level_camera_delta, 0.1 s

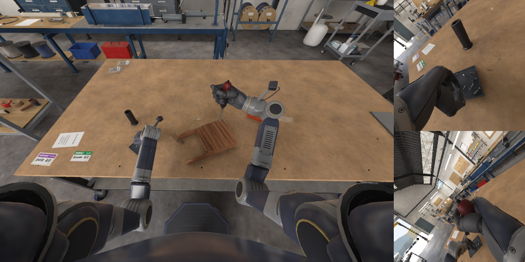R 47 325 394, -97 -4 -23, -23 -6 97, 0, tips 35 65 103, 20 38 68, 6 37 68, -9 32 65, -21 30 62. L -292 679 396, 3 99 10, 92 1 -38, 1, tips 18 -35 107, 18 -58 107, 7 -43 74, -10 -41 66, -22 -40 59. Base. Head 0 55. Camera 699, 0 82 57, 100 0 0

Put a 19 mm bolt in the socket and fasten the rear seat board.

R500500500500500499500t498508494i501508487m501506487r499508486l500509486 L505506512500500500501t500500499i500501500m500500500r500500500l500500500 B500500500
